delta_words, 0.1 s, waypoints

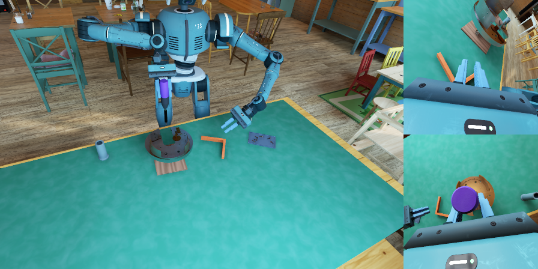R -123 541 855, 14 82 -56, -97 0 -24, 35. L 159 755 909, -77 52 -37, -59 -37 72, 17. Base. Camera 876, 4 66 75, 100 -6 0

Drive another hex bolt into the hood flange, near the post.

R left 61 down 16 near 3 cw 8 close 34 L right 50 down 19 away 23 tipaway 20 ccw 12 tipright 8 B500500500
